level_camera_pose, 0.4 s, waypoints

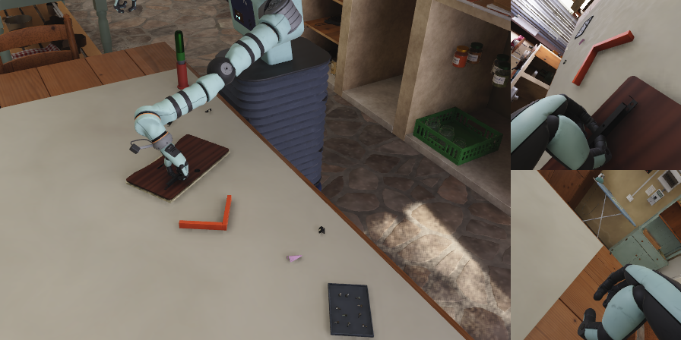R -495 724 2005, 0 100 1, -88 1 -48, 7, tips 15 25 91, 15 54 92, 5 36 62. L -233 988 1292, 1 100 4, -88 -1 47, 0, tips 15 -30 91, 16 -44 91, 5 -36 57. Base. Camera 1003, 0 59 80, 100 0 0
R376681751500600501412501452007t500500500i500500500m500500500 L442747573501600504412499547000t500500500i500500500m500500500 B500500500

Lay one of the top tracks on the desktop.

Ri500499500m500500499 L442747573501600504412499548000t499497498i501503498
